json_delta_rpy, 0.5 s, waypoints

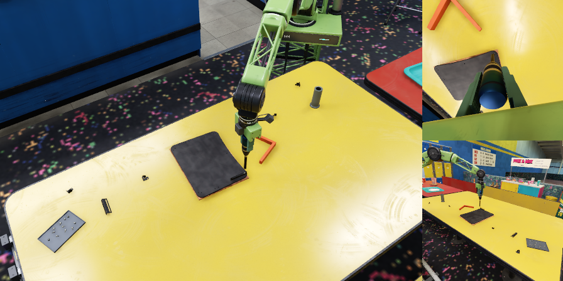R 1104 -164 941, -1 0 -100, 78 62 0, 36. Base. Camera 2024 -79 1971, -66 -16 -73, -20 98 -3

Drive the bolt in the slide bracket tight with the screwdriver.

{"arm": {"position": {"x": 2.4, "y": -0.7, "z": -17.1}, "grip": 0.01}, "base": {"forward": 0.2, "left": -0.3, "turn_left": 0.0}}
